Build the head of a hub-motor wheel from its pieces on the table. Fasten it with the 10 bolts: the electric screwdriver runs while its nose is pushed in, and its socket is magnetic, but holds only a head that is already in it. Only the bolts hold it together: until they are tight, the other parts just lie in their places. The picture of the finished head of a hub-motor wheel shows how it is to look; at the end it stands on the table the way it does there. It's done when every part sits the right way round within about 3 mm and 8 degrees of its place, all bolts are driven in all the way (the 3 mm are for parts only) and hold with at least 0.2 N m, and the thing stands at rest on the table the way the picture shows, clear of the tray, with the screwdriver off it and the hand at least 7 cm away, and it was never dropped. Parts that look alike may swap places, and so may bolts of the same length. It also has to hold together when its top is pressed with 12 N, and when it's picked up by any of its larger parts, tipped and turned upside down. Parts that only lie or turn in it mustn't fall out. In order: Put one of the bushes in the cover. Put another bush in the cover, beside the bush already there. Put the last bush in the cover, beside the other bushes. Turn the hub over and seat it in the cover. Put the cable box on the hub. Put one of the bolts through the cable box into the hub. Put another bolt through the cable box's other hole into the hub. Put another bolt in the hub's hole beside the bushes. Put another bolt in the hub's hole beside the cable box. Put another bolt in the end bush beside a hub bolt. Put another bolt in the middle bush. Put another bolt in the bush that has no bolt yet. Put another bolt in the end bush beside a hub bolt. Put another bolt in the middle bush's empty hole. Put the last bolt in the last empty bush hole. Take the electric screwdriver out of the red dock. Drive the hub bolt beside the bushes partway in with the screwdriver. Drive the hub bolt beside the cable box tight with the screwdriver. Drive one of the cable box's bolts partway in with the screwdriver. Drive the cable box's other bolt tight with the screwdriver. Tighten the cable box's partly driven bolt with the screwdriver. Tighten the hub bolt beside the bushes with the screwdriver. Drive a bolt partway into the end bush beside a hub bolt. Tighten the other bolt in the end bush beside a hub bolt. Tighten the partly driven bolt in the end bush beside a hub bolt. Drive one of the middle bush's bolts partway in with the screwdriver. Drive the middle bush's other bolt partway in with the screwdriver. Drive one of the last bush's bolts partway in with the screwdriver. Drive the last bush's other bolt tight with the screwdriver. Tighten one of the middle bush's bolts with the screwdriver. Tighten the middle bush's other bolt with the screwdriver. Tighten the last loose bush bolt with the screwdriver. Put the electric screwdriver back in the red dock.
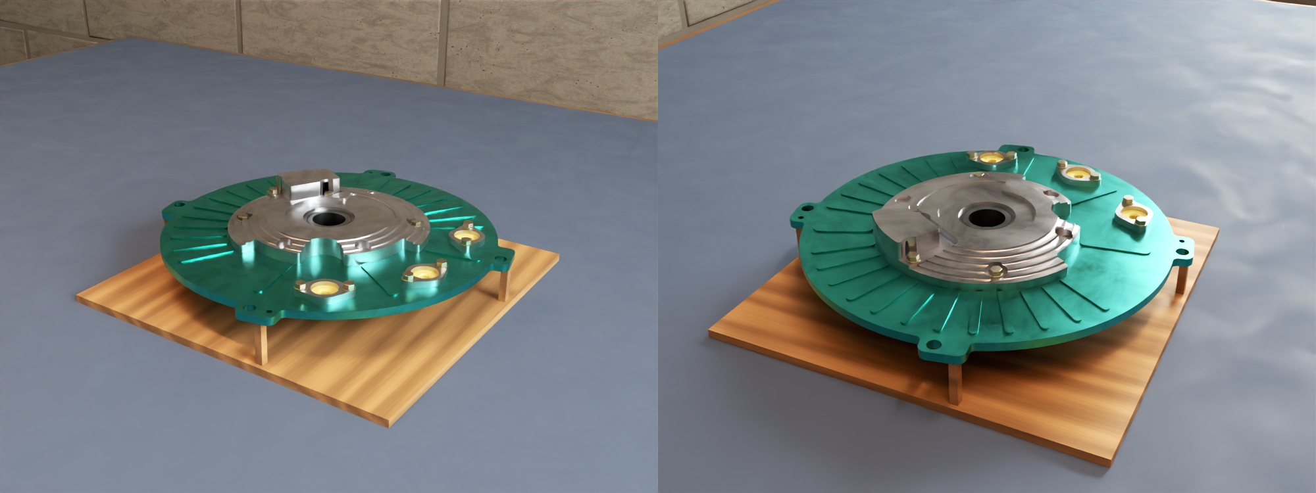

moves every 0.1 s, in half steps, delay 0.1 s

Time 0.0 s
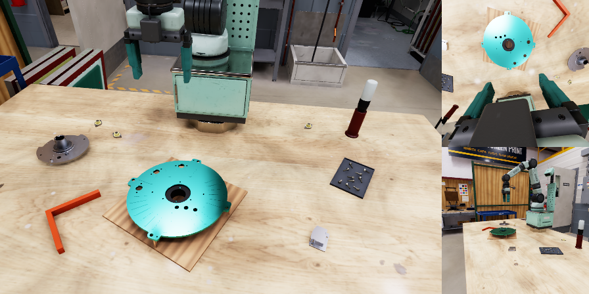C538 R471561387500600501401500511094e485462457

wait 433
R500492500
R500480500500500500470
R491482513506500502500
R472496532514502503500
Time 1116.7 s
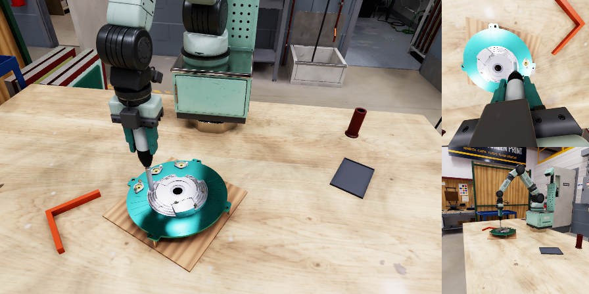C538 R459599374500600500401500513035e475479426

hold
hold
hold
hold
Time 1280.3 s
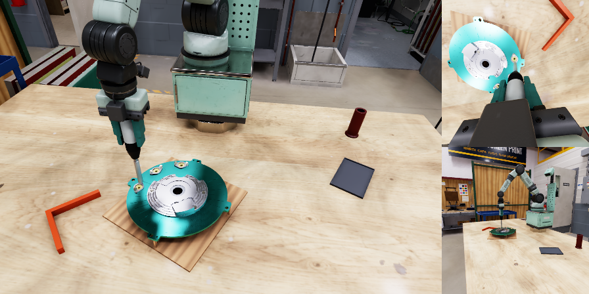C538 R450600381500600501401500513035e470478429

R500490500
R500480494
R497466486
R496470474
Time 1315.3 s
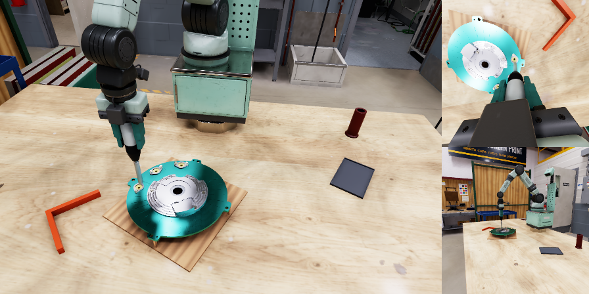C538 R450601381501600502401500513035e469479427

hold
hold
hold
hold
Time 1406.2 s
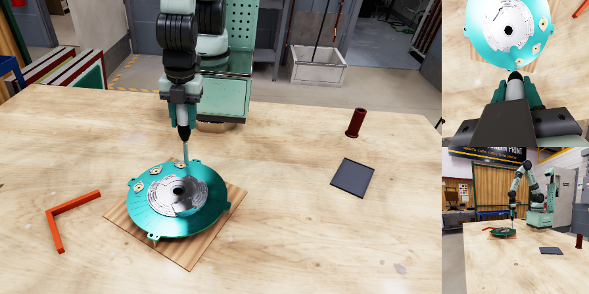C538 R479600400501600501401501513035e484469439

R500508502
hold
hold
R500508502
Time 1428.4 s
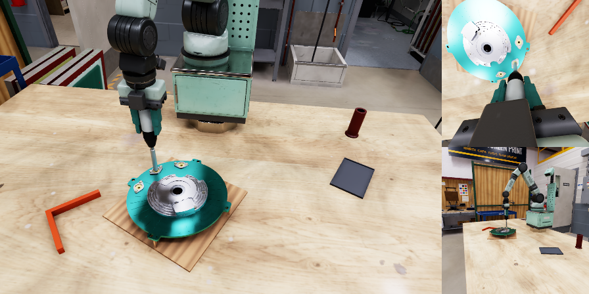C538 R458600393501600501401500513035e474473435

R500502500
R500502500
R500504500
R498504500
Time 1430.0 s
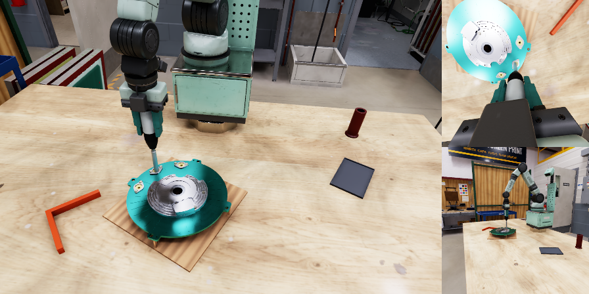C538 R459601393501600500401501513035e474473434

R496502504
R494504502
R494504498
hold
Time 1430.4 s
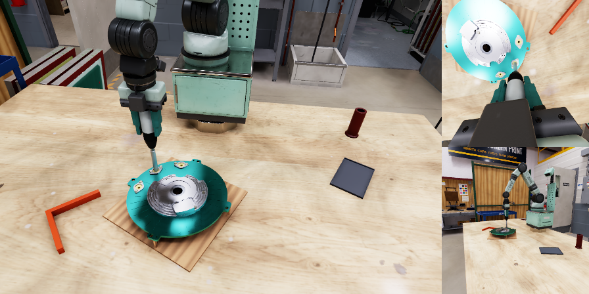C538 R458601394501600501401501513035e473473434

R500504496
hold
R502502498
R504502500
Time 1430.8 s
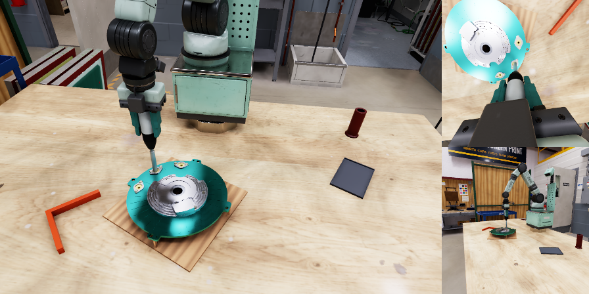C538 R458602393501600501401501513035e473474434

hold
R502504502
hold
hold
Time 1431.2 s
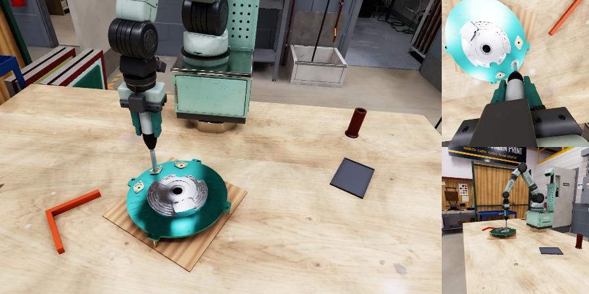C538 R458602393500600501401500513035e473474434

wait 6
R502498500
R502490500
R502478500
R498466498
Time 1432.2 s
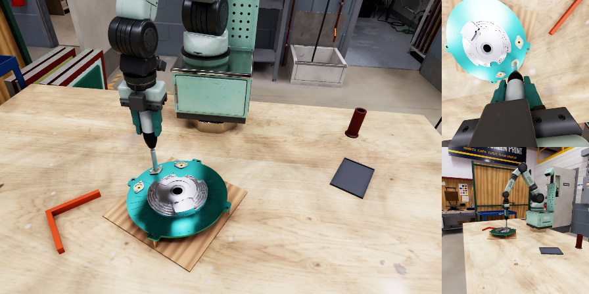C538 R458600393501600501401500513035e474473434

R492468492
R485480487
R487498487
R492510492
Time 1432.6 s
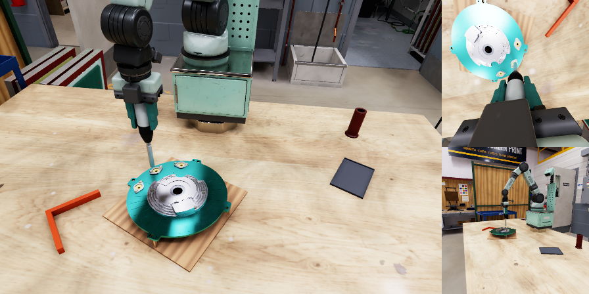C538 R456595391501600501401501513035e474471437

R496512496498500502500
R498508498
R500504500500500500500
hold
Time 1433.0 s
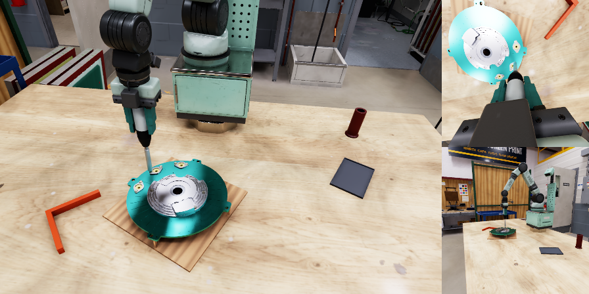C538 R455598390500600501401500513035e473473435

hold
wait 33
R502502502
R502506502
R500510502
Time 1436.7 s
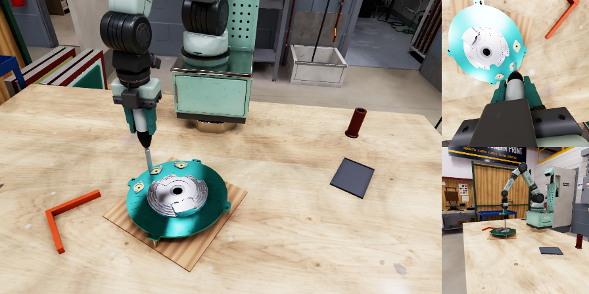C538 R456598391500600501401500513035e473473435

R500510500
R500510500
R502506500
R502508502
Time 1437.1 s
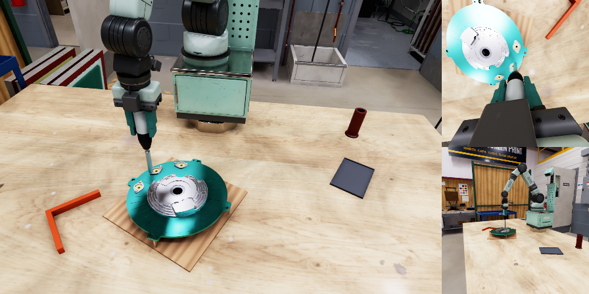C538 R456600391500600501401500513035e473474434

hold
R500506502
R500506500
R500508500
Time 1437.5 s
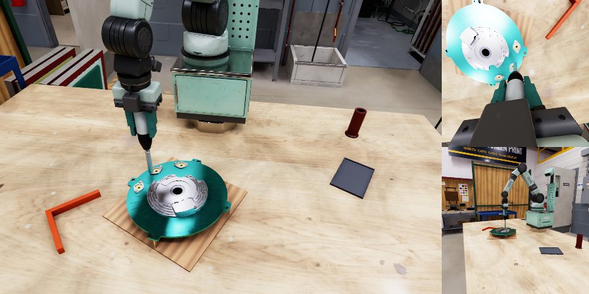C538 R456600391500600501401500513035e473474434

hold
R502508502
hold
R500508502
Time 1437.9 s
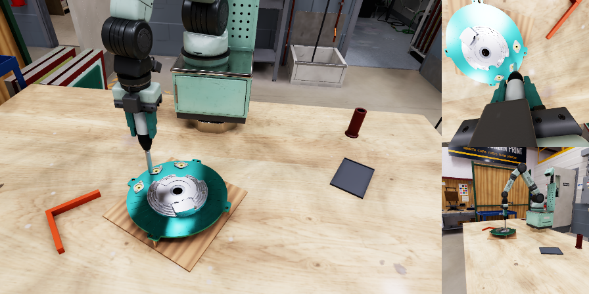C538 R456601391500600501401500513035e473474433

hold
R500508500
hold
R502510502
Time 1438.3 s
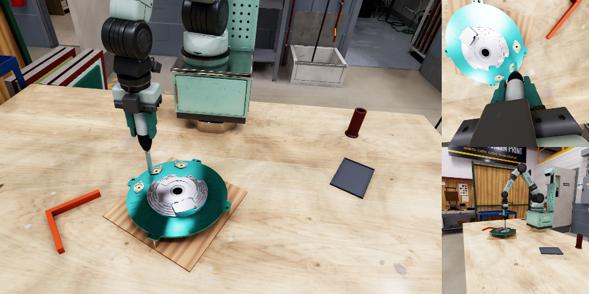C538 R456601391500600501401500513035e472474433

hold
hold
hold
hold
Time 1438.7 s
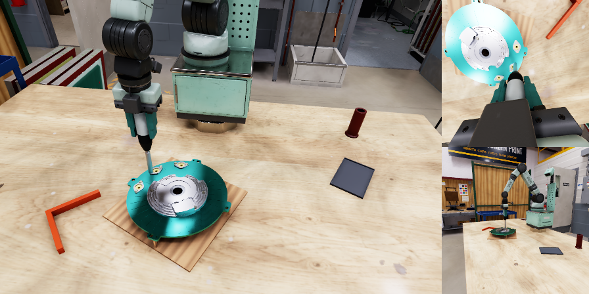C538 R456601391500600501401500513035e473474433

hold
hold
hold
R500510500
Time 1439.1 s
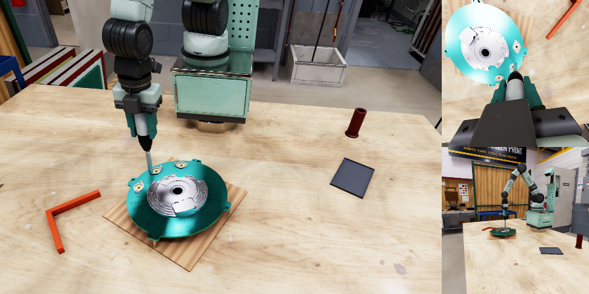C538 R456601391500600501401500513035e473474433

hold
hold
hold
hold
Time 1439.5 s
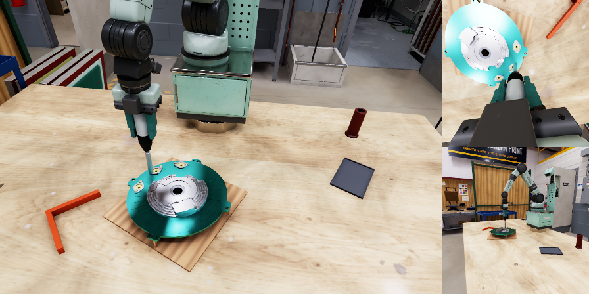C538 R456601391500600501401500513035e472475433

hold
hold
R502508502
hold
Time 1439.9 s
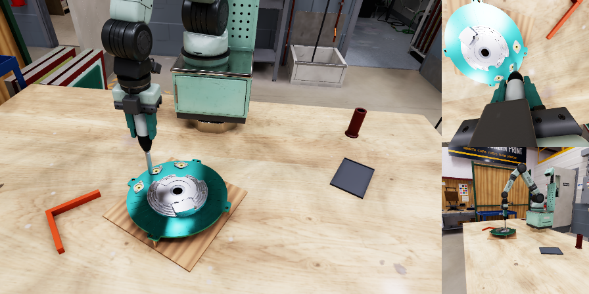C538 R455601391500600501401500512035e472475433

R502510502
hold
hold
hold
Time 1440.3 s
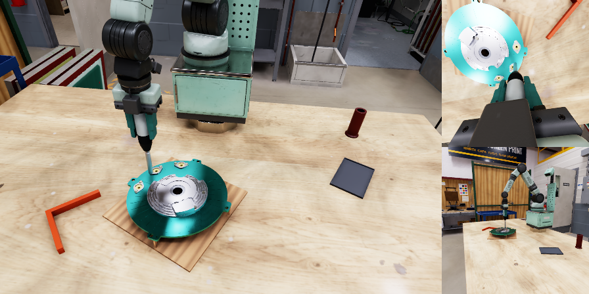C538 R456601391500600501401500513035e472475433

hold
hold
hold
hold
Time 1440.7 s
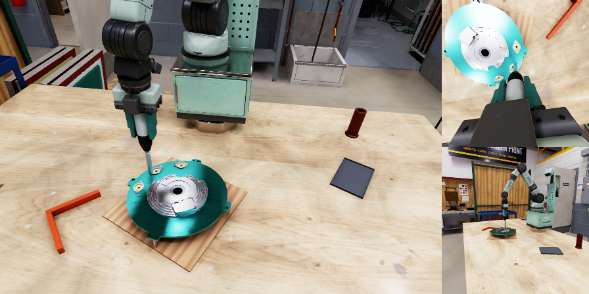C538 R456601391500600501401500513035e472475433

hold
hold
hold
hold
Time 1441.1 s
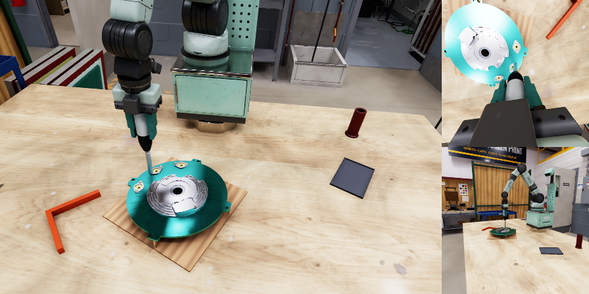C538 R456601391500600501401500513035e472475433

R502506502
R502500502
R502490502
R502478502
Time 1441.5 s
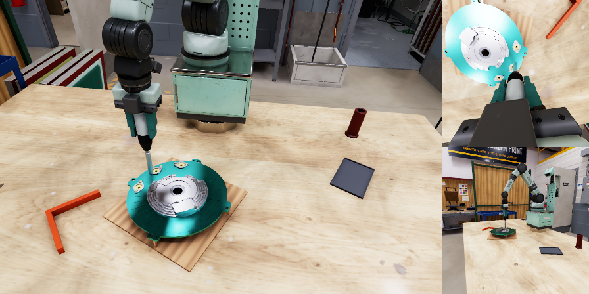C538 R456600391500600500401500513035e473474433

R506470508
R515466515
R521478519
R523494519
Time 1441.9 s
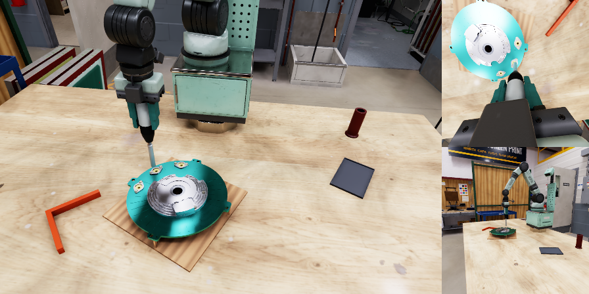C538 R458595393500600500401500513035e475471438

R519506515
R511512509
R504512504
R502508500
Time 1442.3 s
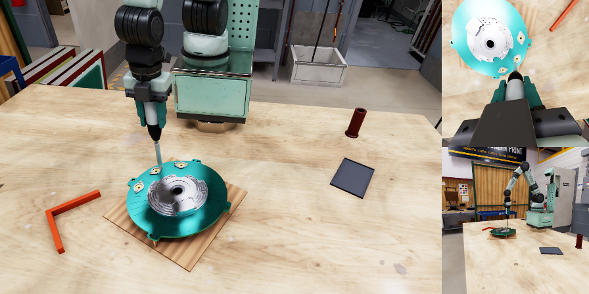C538 R461597396500600501401500513035e476470439

hold
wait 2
R498498500
hold
hold
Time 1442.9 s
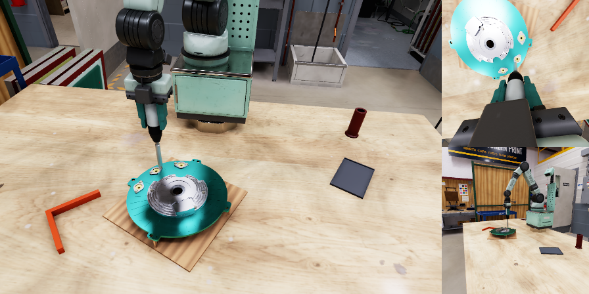C538 R461598396500600501401500513035e476471438

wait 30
R502504500
R502508502
R502510502
R500510502
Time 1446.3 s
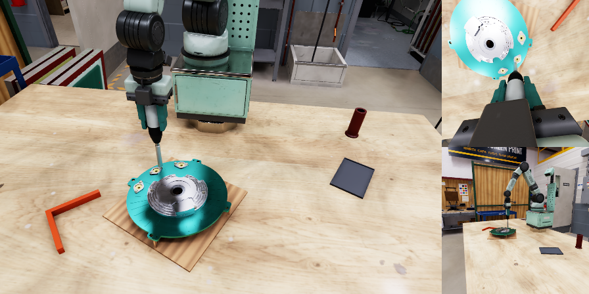C538 R461599396500600501401500513035e476471437

R500510502
hold
R500508500
hold
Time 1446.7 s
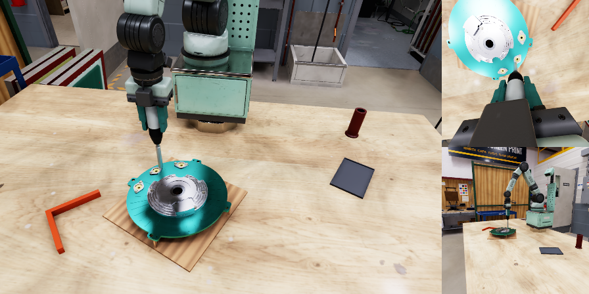C538 R461600396500600501401500513035e476472437

R500506500
R500508500
hold
R500506500
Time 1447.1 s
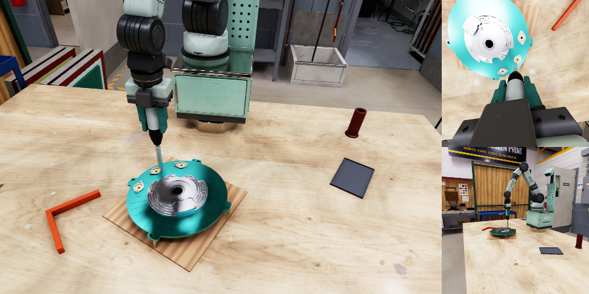C538 R461600396500600501401500513035e475472436

R500508500
hold
hold
R500508500
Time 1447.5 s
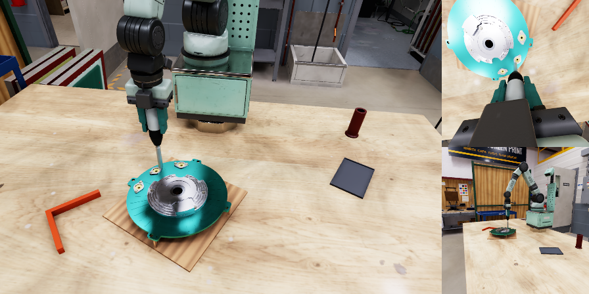C538 R461601396500600501401500513035e475472436

hold
hold
R500508500
hold
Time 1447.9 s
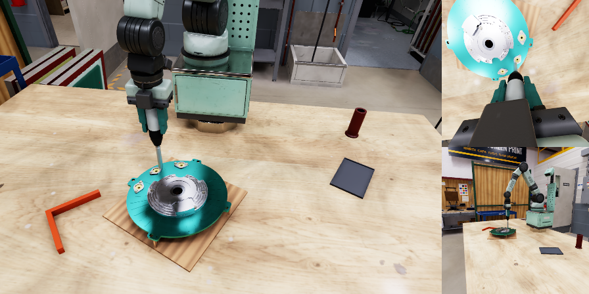C538 R461601396500600501401500513035e475472436

R500508502
hold
R500508500
R500508500
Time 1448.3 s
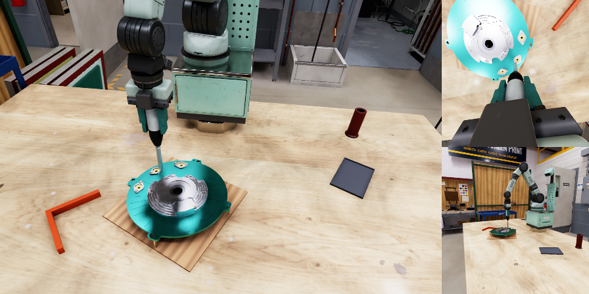C538 R461601396500600501401500513035e475472435

hold
R500510502
hold
hold
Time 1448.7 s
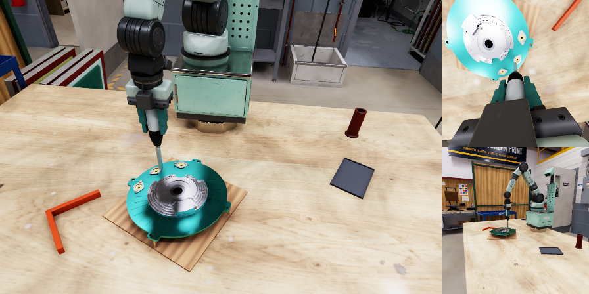C538 R461601396500600501401500513035e475472435

R500508500
hold
R500508500
hold
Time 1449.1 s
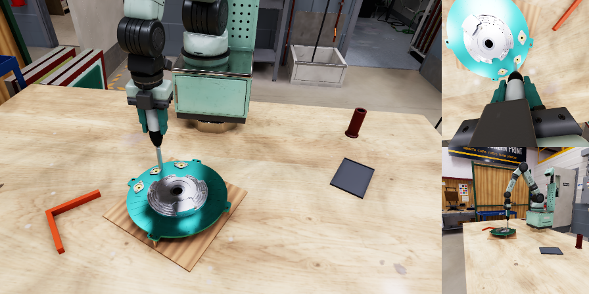C538 R461601396500600501401500513035e475473435

hold
R500510500
hold
hold
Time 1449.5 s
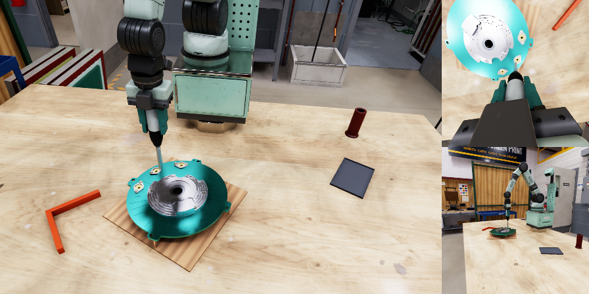C538 R461601396500600501401500513035e475473435

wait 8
R500504502
R500496502
R500482500
R504468502
